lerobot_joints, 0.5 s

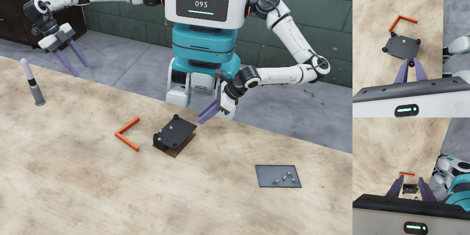R joints 70 79 -58 86 -66 98 117, 418 -414 236, 0 47 -88, -96 25 14, 52. L joints 41 48 -51 115 -102 70 -28, 416 83 103, 9 -58 -81, -99 -17 1, 21. Torso joints 356. Base. Camera 1271 244 918, -70 -22 -68, -29 96 -1
{"right_j1.pos": 70.1, "right_j2.pos": 79.1, "right_j3.pos": -58.3, "right_j4.pos": 85.7, "right_j5.pos": -66.2, "right_j6.pos": 98.0, "right_j7.pos": 116.6, "right_grip.pos": 41, "left_j1.pos": 41.2, "left_j2.pos": 47.6, "left_j3.pos": -51.1, "left_j4.pos": 115.3, "left_j5.pos": -101.7, "left_j6.pos": 70.0, "left_j7.pos": -28.0, "left_grip.pos": 17, "t1.pos": 355.9, "forward.pos": 0.0, "left.pos": 0.0, "turn_left.pos": 0.0}

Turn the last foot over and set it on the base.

{"right_j1.pos": 75.7, "right_j2.pos": 76.6, "right_j3.pos": -56.6, "right_j4.pos": 70.6, "right_j5.pos": -83.5, "right_j6.pos": 108.6, "right_j7.pos": 92.0, "right_grip.pos": 41, "left_j1.pos": 40.2, "left_j2.pos": 46.6, "left_j3.pos": -52.4, "left_j4.pos": 113.9, "left_j5.pos": -103.5, "left_j6.pos": 68.8, "left_j7.pos": -29.6, "left_grip.pos": 0, "t1.pos": 360.7, "forward.pos": 0.0, "left.pos": 0.0, "turn_left.pos": 0.0}
